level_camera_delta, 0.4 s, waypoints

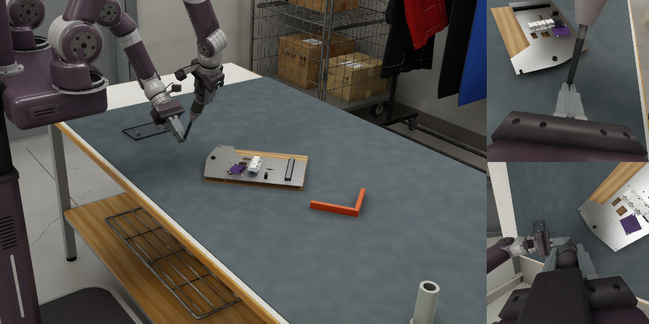R -102 608 1638, -14 85 51, 66 46 -59, 36. L -178 780 1708, 51 67 -55, -73 -1 -69, 1. Base. Camera 845, 1 45 89, 100 -2 0

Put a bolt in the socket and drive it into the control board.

R500499500501500500491 L500501500500500500515 B500500500
